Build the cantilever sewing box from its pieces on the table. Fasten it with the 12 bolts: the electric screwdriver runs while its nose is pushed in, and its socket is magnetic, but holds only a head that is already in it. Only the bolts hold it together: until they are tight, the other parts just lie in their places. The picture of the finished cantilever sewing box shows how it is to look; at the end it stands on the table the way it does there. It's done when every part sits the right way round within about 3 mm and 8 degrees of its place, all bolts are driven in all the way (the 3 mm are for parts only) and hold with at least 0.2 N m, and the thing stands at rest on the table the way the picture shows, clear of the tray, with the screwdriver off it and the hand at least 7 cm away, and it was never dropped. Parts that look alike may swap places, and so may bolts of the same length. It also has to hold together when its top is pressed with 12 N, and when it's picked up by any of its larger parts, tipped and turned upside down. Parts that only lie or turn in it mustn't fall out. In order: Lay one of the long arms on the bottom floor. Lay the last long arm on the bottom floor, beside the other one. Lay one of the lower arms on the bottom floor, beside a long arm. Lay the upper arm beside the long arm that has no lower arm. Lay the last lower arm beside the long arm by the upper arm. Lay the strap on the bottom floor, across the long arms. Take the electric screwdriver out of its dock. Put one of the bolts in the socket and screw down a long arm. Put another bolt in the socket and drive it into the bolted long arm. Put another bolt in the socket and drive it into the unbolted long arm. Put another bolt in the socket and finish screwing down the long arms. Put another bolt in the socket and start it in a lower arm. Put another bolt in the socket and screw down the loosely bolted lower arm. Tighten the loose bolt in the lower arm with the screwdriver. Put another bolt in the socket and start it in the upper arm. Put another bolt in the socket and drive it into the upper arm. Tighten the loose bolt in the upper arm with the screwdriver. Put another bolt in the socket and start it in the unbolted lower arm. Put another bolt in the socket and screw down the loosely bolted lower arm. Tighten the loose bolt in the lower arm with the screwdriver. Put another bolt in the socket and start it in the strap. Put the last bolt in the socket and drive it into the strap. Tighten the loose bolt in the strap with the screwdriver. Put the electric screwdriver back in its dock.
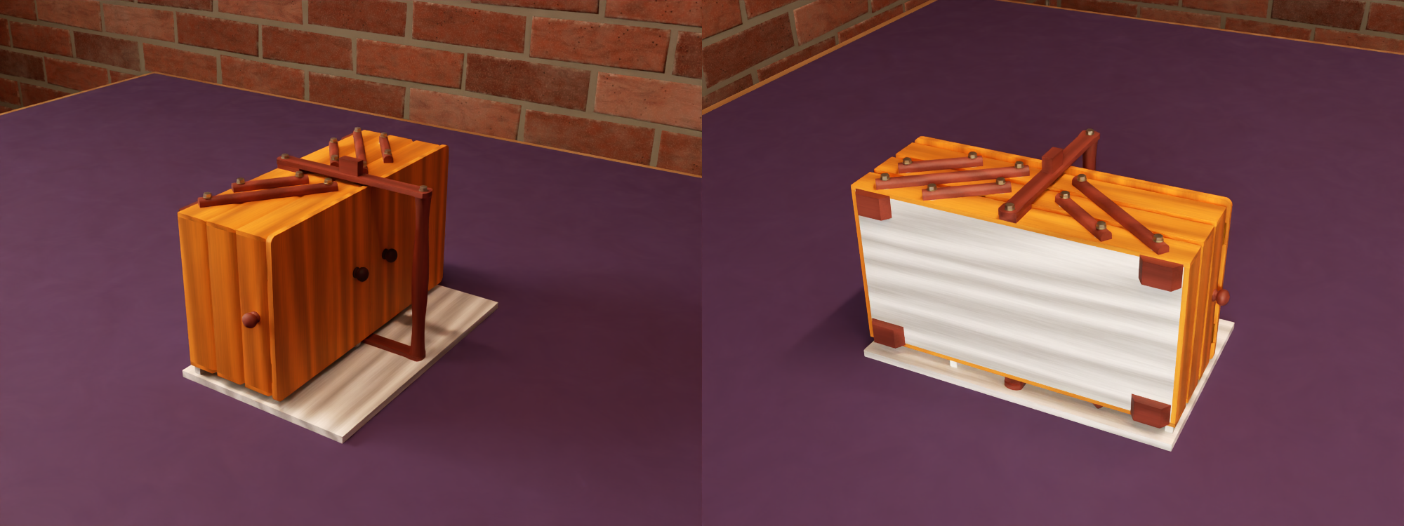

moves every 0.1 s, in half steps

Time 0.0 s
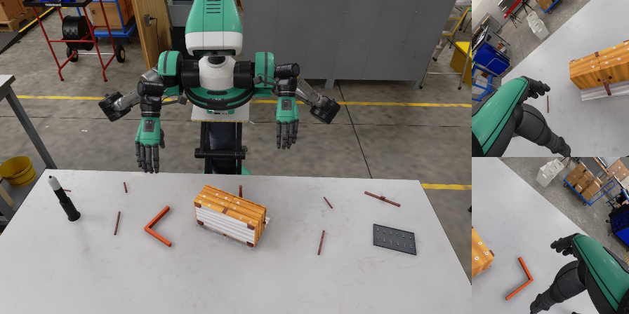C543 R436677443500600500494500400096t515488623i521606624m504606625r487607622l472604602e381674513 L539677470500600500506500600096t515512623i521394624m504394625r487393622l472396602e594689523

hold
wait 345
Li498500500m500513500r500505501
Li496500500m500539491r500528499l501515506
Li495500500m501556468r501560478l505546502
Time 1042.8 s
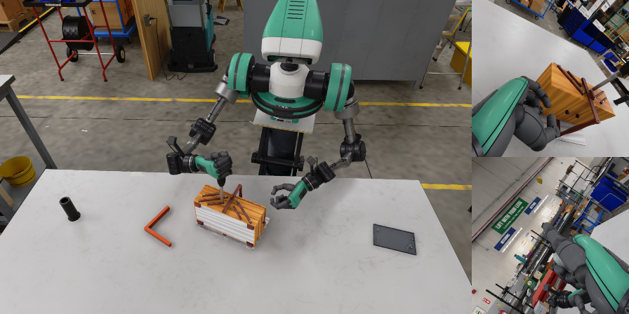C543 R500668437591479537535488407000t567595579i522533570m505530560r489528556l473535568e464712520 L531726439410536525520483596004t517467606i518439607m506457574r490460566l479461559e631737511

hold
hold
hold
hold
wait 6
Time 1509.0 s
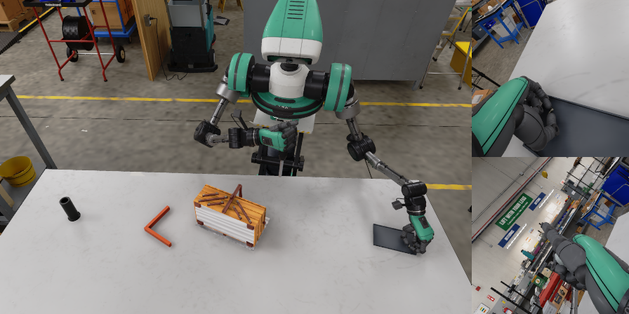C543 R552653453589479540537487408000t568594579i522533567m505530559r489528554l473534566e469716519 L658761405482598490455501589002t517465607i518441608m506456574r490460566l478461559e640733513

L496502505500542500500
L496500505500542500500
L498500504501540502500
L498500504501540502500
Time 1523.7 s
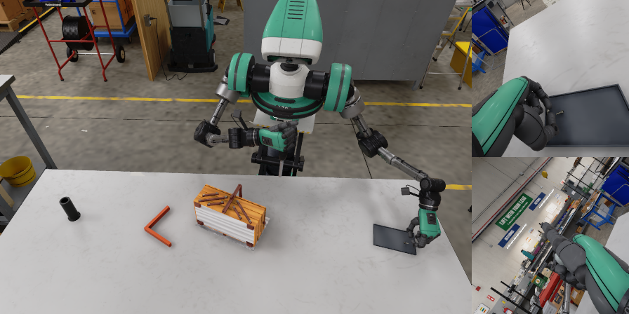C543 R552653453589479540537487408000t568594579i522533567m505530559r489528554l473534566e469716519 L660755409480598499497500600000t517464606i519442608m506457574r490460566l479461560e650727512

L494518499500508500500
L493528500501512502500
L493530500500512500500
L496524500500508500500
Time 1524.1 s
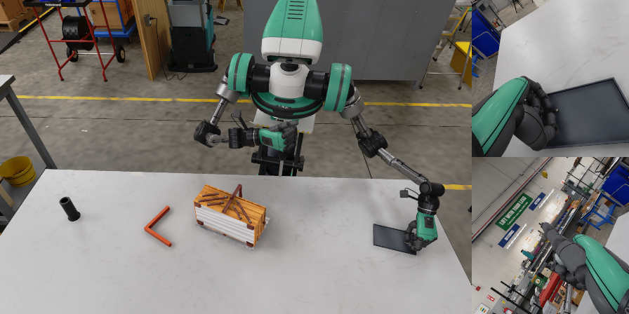C543 R552653453589479540537487408000t568594579i522533567m505530559r489528554l473534566e469716519 L658760408480598501504500600000t517464606i519442608m506457574r490460566l479461560e650727511

L498514501500504500500
hold
hold
Lt500501501i499500501
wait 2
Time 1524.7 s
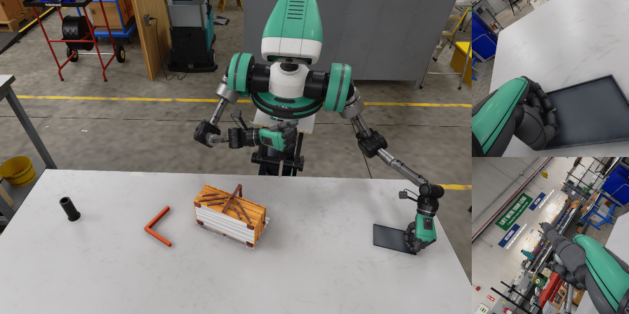C543 R552653453589479540537487408000t568594579i522533567m505530559r489528554l473534566e469716519 L658761408480598501506500600000t518464606i518442608m506457574r490460566l479461560e650727511

Lt500501502
Lt500500501
Lt500498499i500503499m500500499r500500499l500500499
Lt501496498i501504498m500500497r500500497l501500497
hold
Lm500500497r500500497l501499497
Lt500499500i500501500m500500497r500500497l501500497
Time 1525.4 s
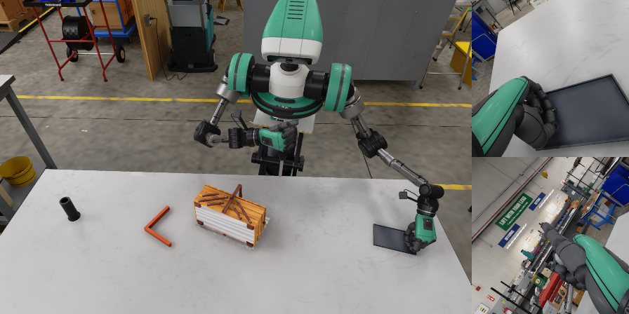C543 R552653453589479540537487408000t568594579i522533567m505530559r489528554l473534566e469716519 L658762408480598501506500600000t518460604i519446605m506457571r490460563l479461556e650727511

Lm500500497l500500498
Lt500499500i500501500m500500497r500500497l500500498
Li500502500m500500497l500500498
Lm500500497r500499497l500499498
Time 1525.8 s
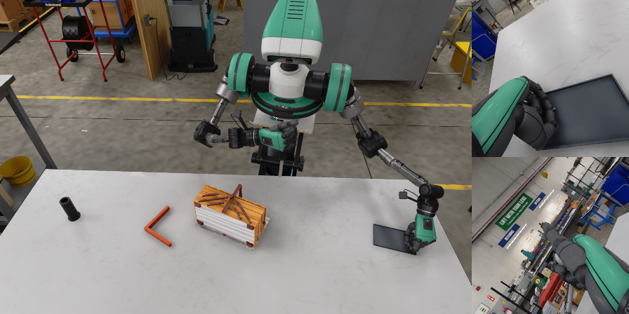C543 R552653453589479540537487408000t568594579i522533567m505530559r489528554l473534566e469716519 L658762408480598501506500600000t518460604i519446605m506457567r490460559l479460554e650727511

Lt500498500m500500497l500499498
L499504503
Lm500499498r500499499l500499499
Li500502500
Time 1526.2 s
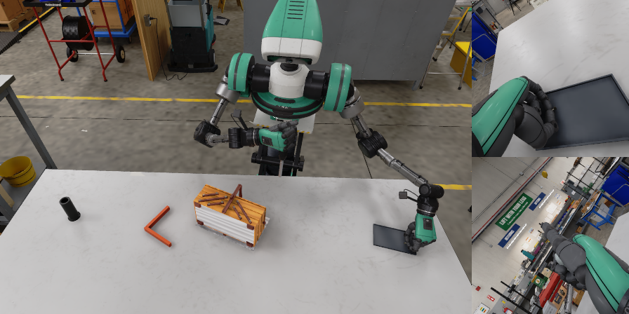C543 R552653453589479540537487408000t568594579i522533567m505530559r489528554l473534566e469716519 L658761408480598501506500600000t518460604i519446606m506456564r490459557l479459552e650727511

Lm500499499r499499499l500499499
Lr499499499
hold
Lt500497499i500503499r500498499
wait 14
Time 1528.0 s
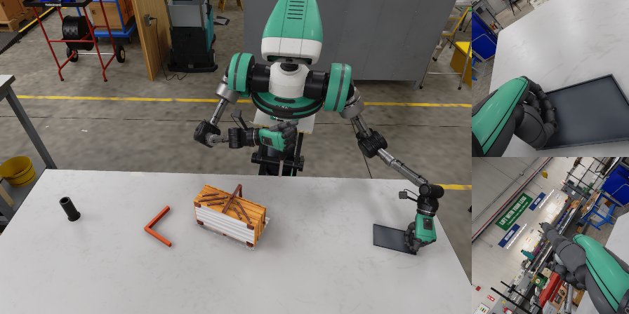C543 R552653453589479540537487408000t568594579i522533567m505530559r489528554l473534566e469716519 L658761408480598501506500600000t518460605i519446606m506455563r490457556l478458551e650727511

L499502503t500496499i501504499
Ri500501496r500501497 L499490503t500496498i501504498
Rm500502499 L495476503501502502500
Ri500501497 L477462505500504507500t500495498i500505498
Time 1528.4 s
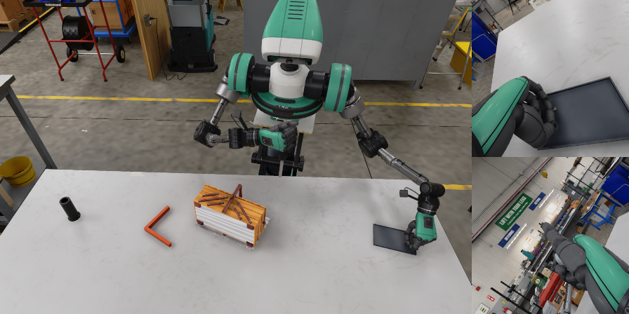C543 R552653453589479540537487408000t568594579i522533567m505530559r489527554l473534566e469716519 L657758409479598502507500600000t518459605i519446607m506455563r490457556l478458551e650727511

Rr500501498 L453456508501506513500
Rl499501497 L430460513505510520500e481510493
Ri500501497 L414464513506514525500i501505497
L407466513505514527500
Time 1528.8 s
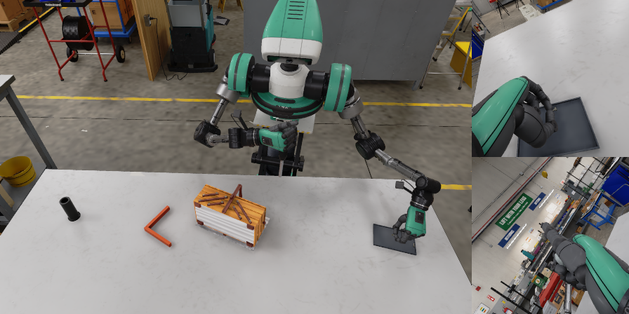C543 R552653453589479540538487408000t568594580i522533568m505530559r489527555l473534566e469716519 L641750411465593507515499599000t518459606i519447607m506455563r490457556l478458551e647729510

Rl500501497 L407466513505514527500
L407468513507514526500
L407468513507514526500
L406470516506516529500
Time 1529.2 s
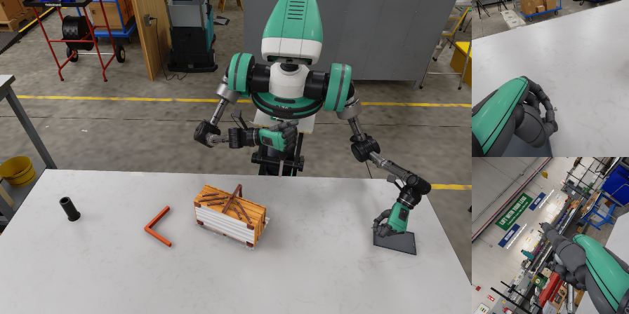C543 R552653453589479540538487408000t568594580i522533568m505530560r489527555l473534566e469716519 L621743414449585515525498597000t518459606i519447607m506455563r490457556l478458551e642731508

L406470518506516529500t501495497
Ri500501497 L407472520509516530500
L406474523511516529500
L406478527512516530500
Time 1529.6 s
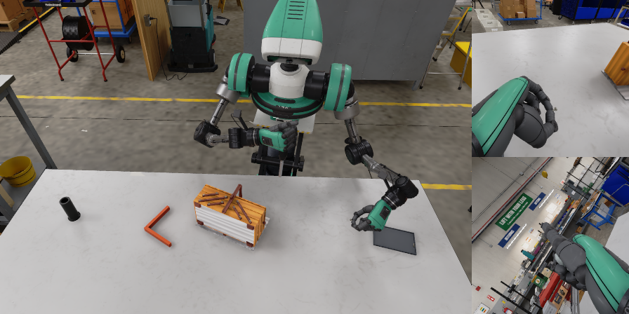C543 R552653453589479540538487408000t568594580i521533568m505530560r489527555l473534566e469716519 L601737419435572526536499593000t518459606i519447607m506455563r490457556l478458551e635733506

L407478529514516531500
L407478532515518533500
L408480533515520533500e446512496
L406482534518520533500
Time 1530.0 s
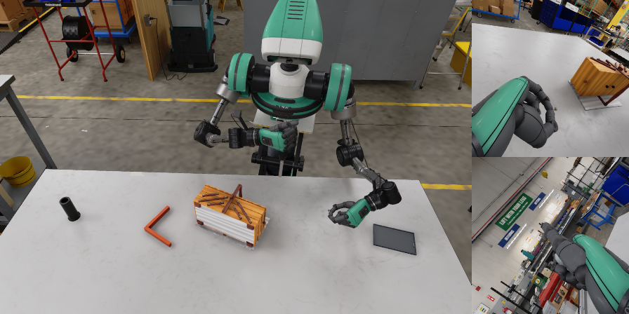C543 R552653453589479540538487408000t568594580i521533568m505530560r489527555l473534566e469716519 L581733426425552542549498587000t518459606i519447607m506455563r490457556l478458551e625736505

R498500501 L406482534518520533500e462506500
R499508503498496501500 L409480535522520536500e479502501
R499518506498490501500 L411482534528522537500e492500498
R500528507500484500500 L409482535531526539500e488498491
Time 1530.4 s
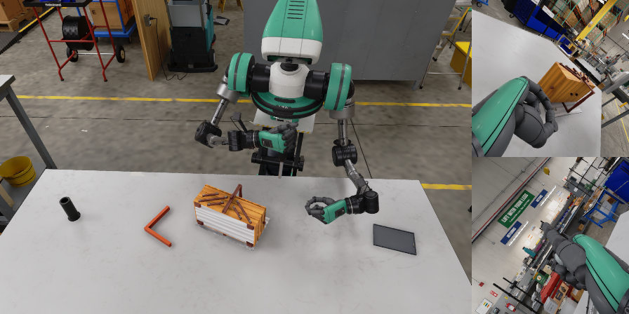C543 R552655454587479544542486410000t568594580i521533568m505530560r489527555l473534566e470716519 L562727434424523561562498578000t518459606i519447607m506455563r490457556l478458551e619736505

R498532504501482502500 L410482537534526540500e484498489
R499526506498484501500 L411480538537526541500e481496488
R499518506498488501500 L419480536534524536500e485496491
L438484536522516524500e493500500
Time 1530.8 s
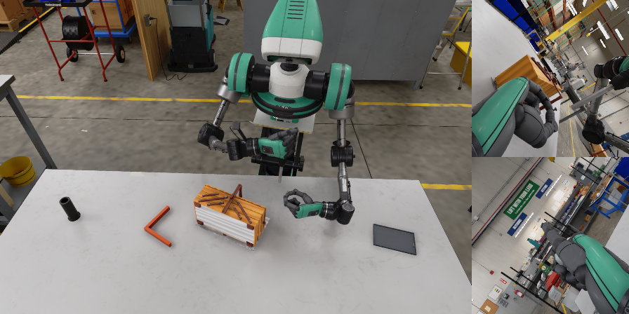C543 R551661455583479552550487415000t568594580i521533568m505530560r489527555l473534566e473718519 L544722442436487575576500565000t518459606i519447607m506455563r490457556l478458551e616736502

R501502502 L454488536513508513500e504506510
L469490531e513506513
L480494524
L490496514
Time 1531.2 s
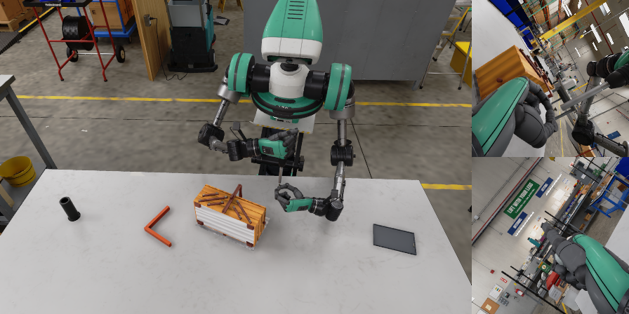C543 R551661455583479552551487415000t568594580i521533568m505530560r489527555l473534566e473718519 L538720447438482576577500563000t518459606i519447607m506455563r490457556l478458551e617737504

L496498505
hold
hold
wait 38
L501498502502500503500
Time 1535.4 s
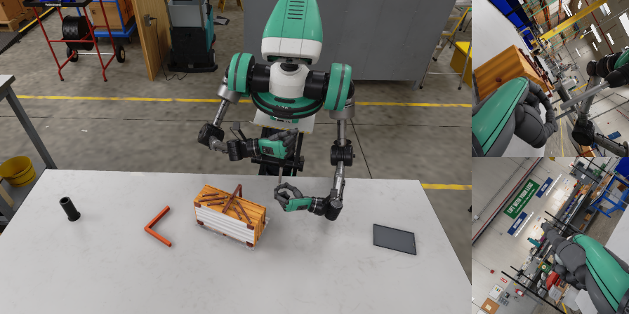C543 R551661455583479552551487415000t568594580i521533568m505530560r489527555l473534566e473718519 L538720448438482576577500564000t518459606i519447607m506455563r490457556l478458551e617737505

L502496503502500508500
L502496503502500511500
L499496503502500511500e500500500
hold
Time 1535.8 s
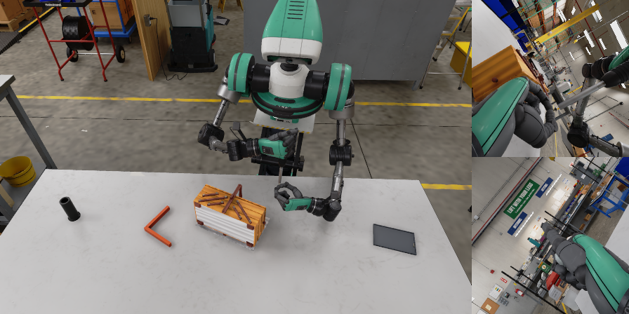C543 R551661455583479552551487415000t568594580i521533568m505530560r489527555l473534566e473718519 L538719448439477576577505564000t518459606i519447607m506455563r490457556l478458551e616737506

L500496500
hold
hold
L501498502
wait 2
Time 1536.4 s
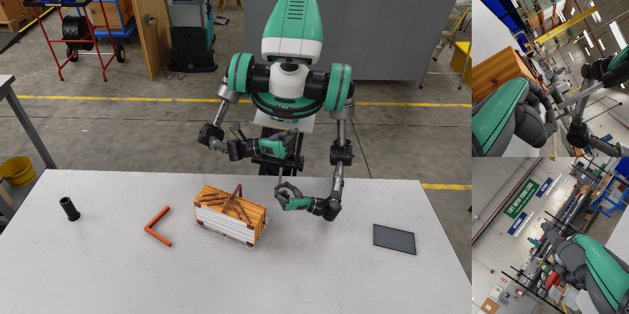C543 R551661455583479552551487415000t568594580i521533568m505530560r489527555l473534566e473718519 L538719448439476576577505564000t518459606i519447607m506455563r490457556l478458551e616737506

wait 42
L500494500501500502500
L498490501
hold
hold
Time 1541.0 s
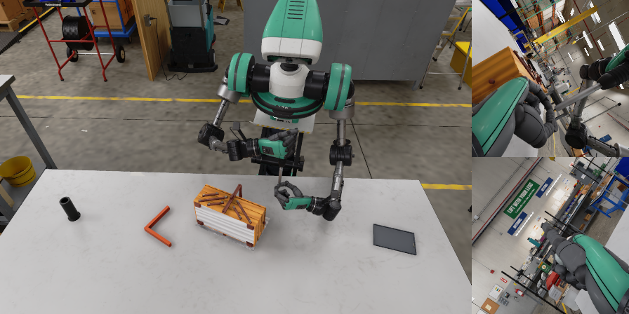C543 R551661455583479552551487415000t568594580i521533568m505530560r489527555l473534566e473718519 L538718448439476576577505564000t518459606i519447607m506455563r490457556l478458551e616737506

hold
L502498499
hold
hold
L501500502
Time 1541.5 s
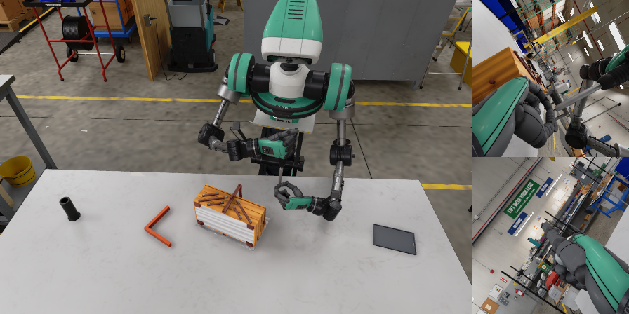C543 R551661455583479552551486415000t568594580i521533568m505530560r489527555l473534566e473718519 L538718448439476576577505564000t518459606i519447607m506455563r490457556l478458551e616737505

hold
L501504502
hold
L500504500
hold
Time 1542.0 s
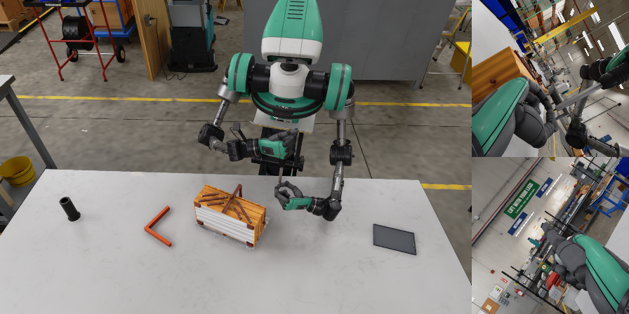C543 R551661455583479552551487415000t568594580i521533568m505530560r489527555l473534566e473718519 L538718448439476576577505564000t518460606i519447607m506455563r490457556l478458551e616737506

hold
hold
hold
hold
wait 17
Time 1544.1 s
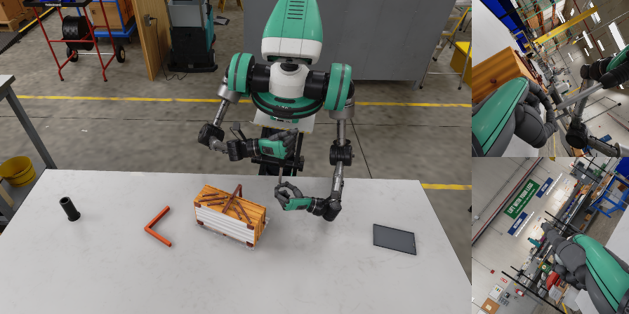C543 R551661455583479552551487415000t568594580i521533568m505530560r489527555l473534566e473718519 L538718448439476576577505564000t518460606i519447607m506455563r490457556l478458551e616737506

hold
hold
hold
hold
hold
hold
Lt500495497
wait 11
Ri500502500m500502501r500502502l500501500 Lt500498499i501502499
Ri500502499r500502501l500501499 Lt500501500i500499500
Rm500502499
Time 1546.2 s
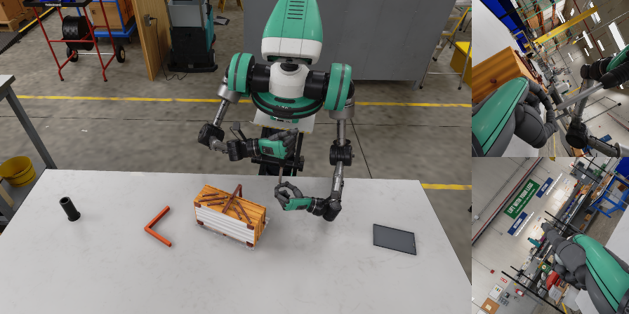C543 R551661455583479552551486415000t568594580i521534569m505530561r489528557l473534567e473718519 L538718448439476576577505564000t518460606i519447607m506455563r490457556l478458551e616737506

Rm500502498r500502499l500501498 Lt500502500i499498500
Lt500503500i499497500
Ri501500493m501503496r500501493l500500494 Lt500504500i499495500m500500502r500501501l500501501
Lt499505500i499495500m500501506r500501502
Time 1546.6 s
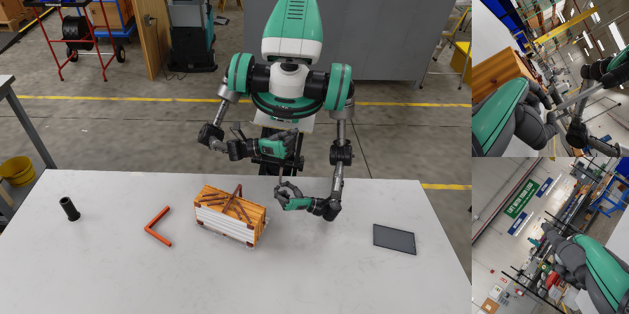C543 R551661455583479552551487415000t568594580i522533568m505530560r489528555l473534566e473718519 L538718448439476576577505564000t518464606i518442607m506455564r490457556l478459551e616737506

Lr500502506l500501504
Ri500501495m500503498 Li500498501m500500506r500501504l501501503
Lm500500505r500501506l501501506
R500492500 L503500498m500500505r500501505
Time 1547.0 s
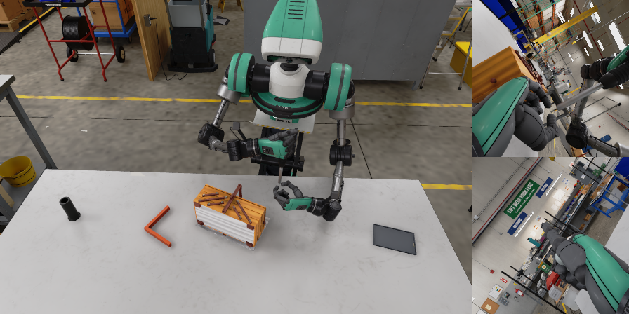C543 R551661455583479552551487415000t568594580i522533567m505530559r489527554l473533566e473718519 L538718448439476576577505564004t518466606i518439608m507456572r490459563l479460557e616737506

R498482501 L510504489l500501504
R488476503 L515506482495498496500r500500502l500500502
R473480505 L513504480487492487500r500500501l500500501
R447490509 L507502489479486478500
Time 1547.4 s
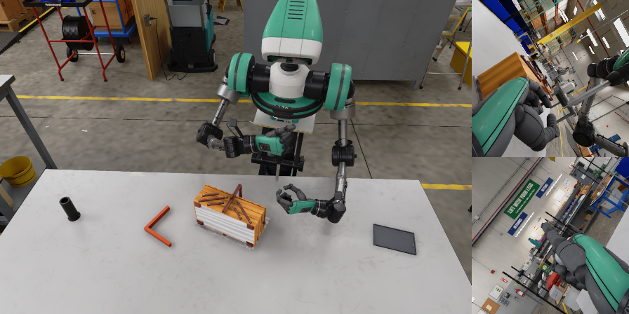C543 R548657455583479552550487415000t568594580i522533567m505530559r489527554l473533566e471717518 L541720445437481575576504565004t517467606i518439608m507456574r490460566l479461559e618736503

R423500512 L501500497473480472500
R409506512 L495498503468478468500
R406506511e463496528 L491498505467476466500
R408506510 L491498505468476468500
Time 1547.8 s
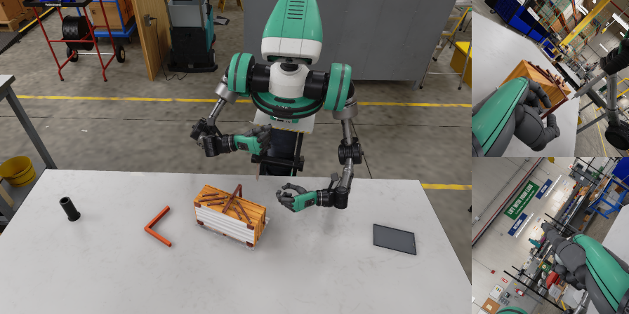C543 R531658457583479552550487414000t568594580i522533567m505530559r489527554l473533566e464717524 L539721444425512565566503575004t517467606i518439608m507456574r490460566l479461559e626736506

R412506510 L491498505468476468500
R426508510 L491498505467478466500
R447512509 L490500506467478466500
R471516506497498499500 L488500507468478468500
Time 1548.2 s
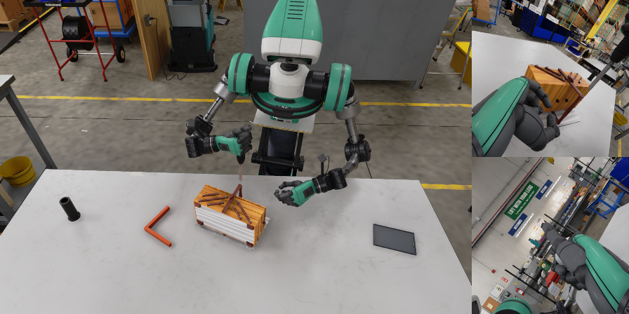C543 R515661459583479552550487414000t568594580i522533567m505530559r489527554l473533566e459717529 L537723444423547543553508585004t517467606i518439608m507456574r490460566l479461559e634734507

R489518502 L490500506468478468500
R500512500 L491498505473480475500
R503506501 L493498504480486482500
L496500505488492488500
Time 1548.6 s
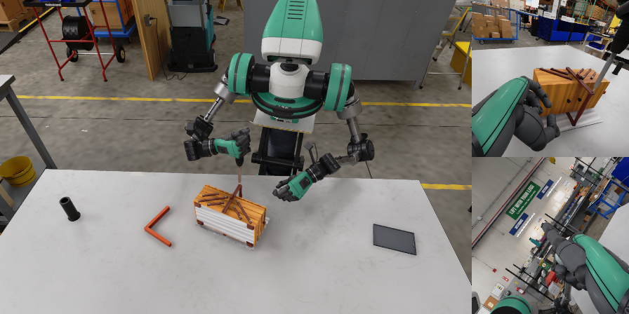C543 R514663459582479552551486415000t568594580i522533567m505530559r489527554l473533566e460718529 L535723445428565524544515589004t517467606i518439608m507456574r490460566l479461559e637732507

hold
hold
hold
hold
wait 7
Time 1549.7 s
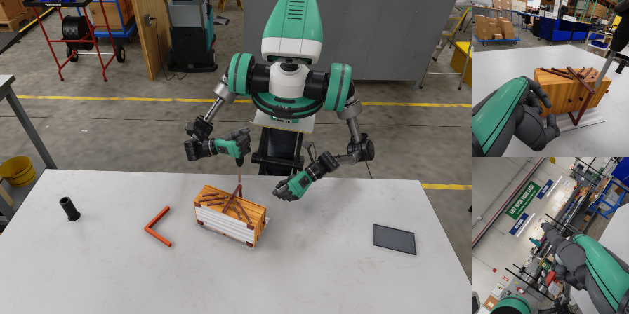C543 R514663459582479553551486415000t568594580i522533567m505530559r489527554l473533566e460718529 L535723445429566523543515589004t517467606i518439608m507456574r490460566l479461559e637732507

hold
hold
hold
hold
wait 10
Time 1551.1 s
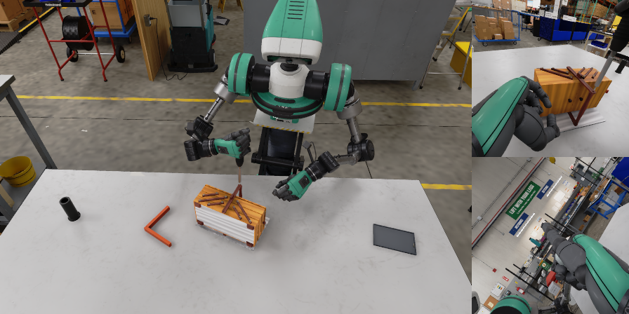C543 R514663459582479553551486415000t568594580i522533567m505530559r489527554l473533566e460718529 L535723445429566523543515589004t517467606i518439608m507456574r490460566l479461559e637732507

hold
hold
hold
hold
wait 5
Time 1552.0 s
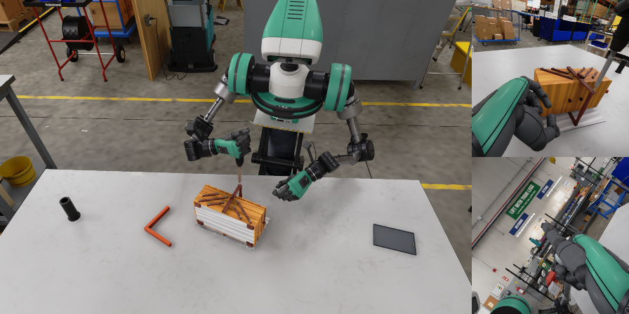C543 R514663459582479553551486415000t568594580i522533567m505530559r489527554l473533566e460718529 L535723445429566523543515589004t517467606i518439608m507456574r490460566l479461559e637732507

hold
hold
hold
hold
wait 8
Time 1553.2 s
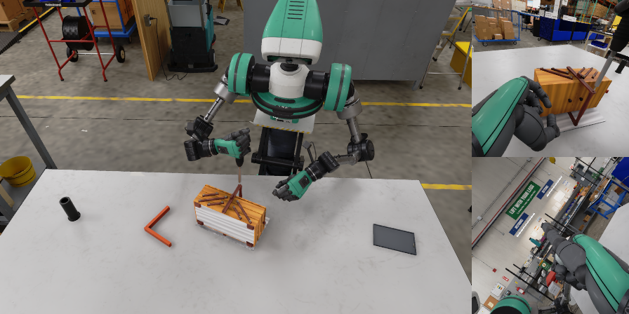C543 R514663459582479553551486415000t568594580i522533567m505530559r489527554l473533566e460718529 L535723445429566523543515589004t517467606i518439608m507456574r490460566l479461559e637732507

hold
hold
hold
hold
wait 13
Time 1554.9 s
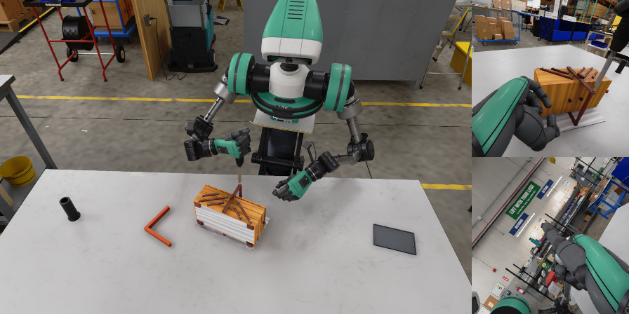C543 R514663459582479553551486415000t568594580i522533567m505530559r489527554l473533566e460718529 L535723445429566523543515589004t517467606i518439608m507456574r490460566l479461559e637732507

hold
R500500500
R500502500
R501502502
hold
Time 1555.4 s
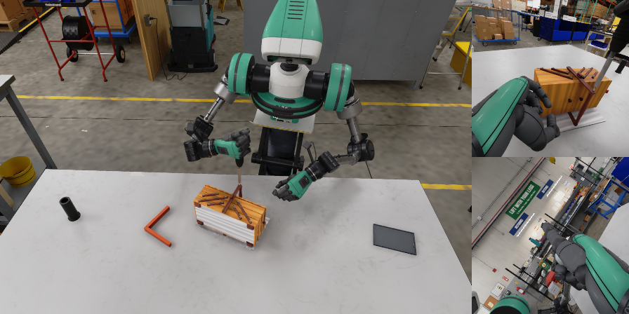C543 R514664459582479553551486415000t568594580i522533567m505530559r489527554l473533566e460718530 L535723445429566523543515589004t517467606i518439608m507456574r490460566l479461559e637732507

hold
hold
hold
R501500502
hold
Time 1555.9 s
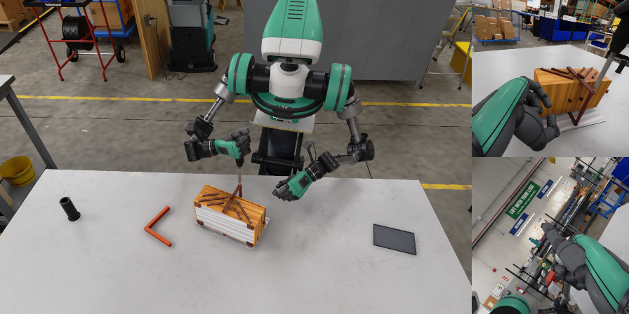C543 R514664459582479553551486415000t568594580i522533567m505530559r489527554l473533566e460718530 L535723445429566523543515589004t517467606i518439608m507456574r490460566l479461559e637732507

hold
hold
hold
hold
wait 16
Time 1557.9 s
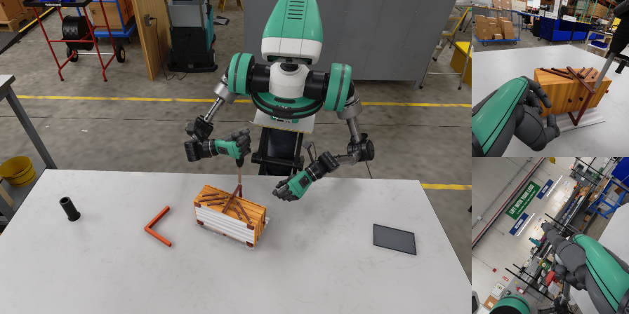C543 R514664459582479553551486415000t568594580i522533567m505530559r489527554l473533566e460718530 L535723445429566523543515589004t517467606i518439608m507456574r490460566l479461559e637732507

hold
hold
hold
hold
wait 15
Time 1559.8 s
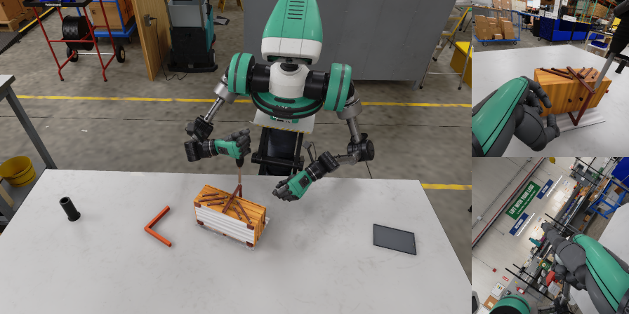C543 R514664459582479553551486415000t568594580i522533567m505530559r489527554l473533566e460718530 L535723445429566523543515589004t517467606i518439608m507456574r490460566l479461559e637732507

hold
hold
hold
hold
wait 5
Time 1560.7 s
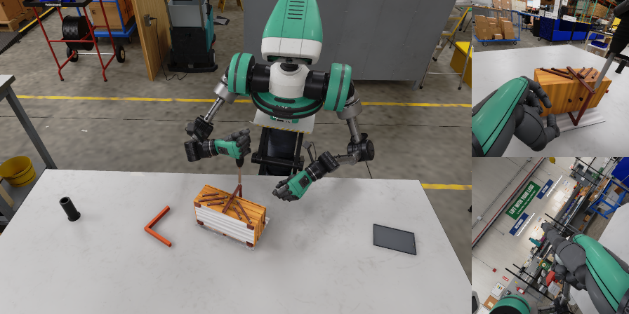C543 R514664459582479553551486415000t568594580i522533567m505530559r489527554l473533566e460718530 L535723445429566523543515589004t517467606i518439608m507456574r490460566l479461559e637732507

hold
R500502500
R500504500
R500504500
hold
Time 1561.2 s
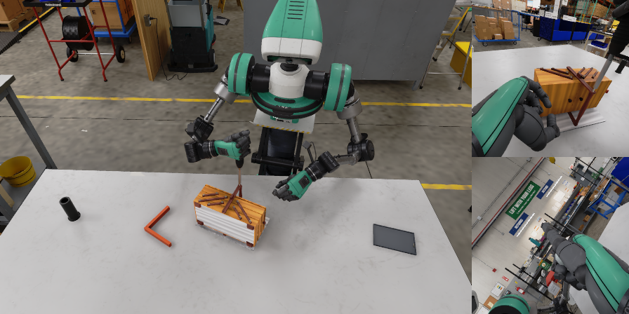C543 R514665459582479553551486415000t568594580i522533567m505530559r489527554l473533566e460718530 L535723445429566523543515589004t517467606i518439608m507456574r490460566l479461559e637732507

hold
R501500502
hold
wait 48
R503498501
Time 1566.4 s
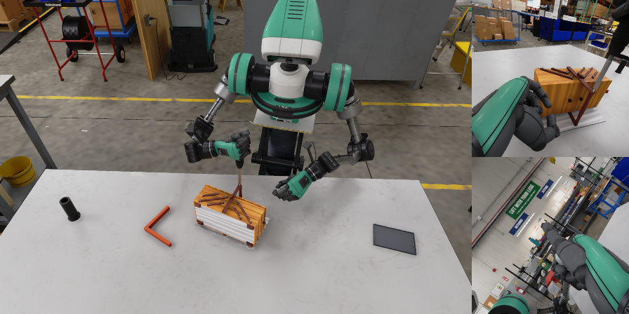C543 R514666459582479553551486415000t568594580i522533567m505530559r489527554l473533566e460719530 L535723445429566523543515589004t517467606i518439608m507456574r490460566l479461559e637732507

R504498500
R504500500
R504502500
R503502501
